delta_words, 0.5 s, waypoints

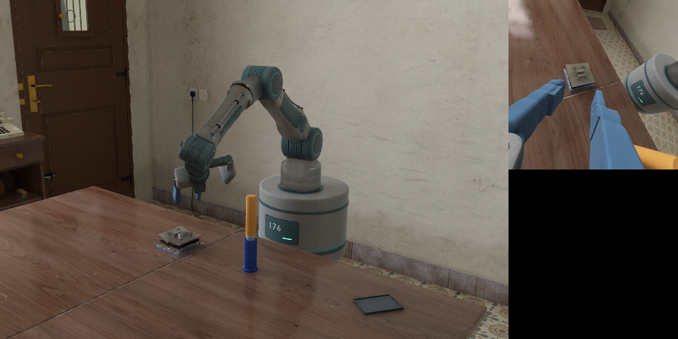R -168 512 1558, -10 70 71, 95 -14 28, 46. Base. Camera 1505, 0 27 96, 100 -1 0

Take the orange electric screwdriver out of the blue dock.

R right 61 up 60 near 36 tipnear 20 ccw 3 tipright 4 B500500500
